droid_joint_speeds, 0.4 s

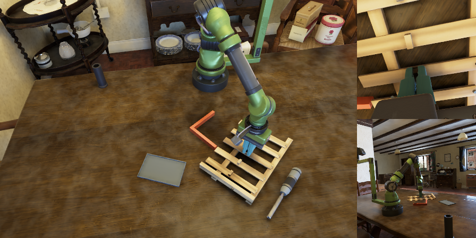R joints 23 41 38 103 -48 56 -117, 428 39 790, 0 0 -100, 74 67 0, 7. Camera 884 -242 1508, -66 6 -74, 14 99 -4

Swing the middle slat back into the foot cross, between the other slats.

[0.00, 0.00, 0.00, 0.00, 0.00, 0.00, 0.00, 0.77]
